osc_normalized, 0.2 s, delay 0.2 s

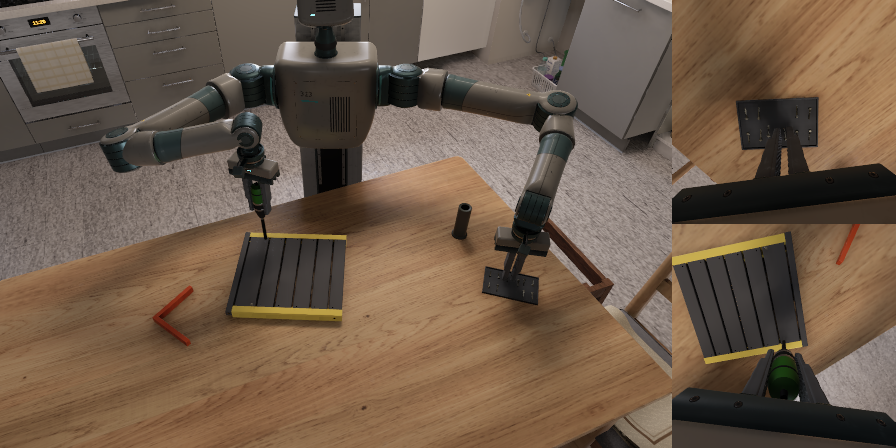R 419 -176 159, 0 0 -100, -34 -94 0, 37. L 544 525 25, 0 0 -100, -16 -99 0, 10. Base. Camera 1431 92 1114, -70 -4 -71, -4 100 -2

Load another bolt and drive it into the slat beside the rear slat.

[0.000, 0.000, 0.000, 0.000, 0.000, 0.000, 0.58, 0.005, -0.001, -0.026, 0.000, 0.000, 0.000, 0.84, 0.000, 0.000, 0.000]
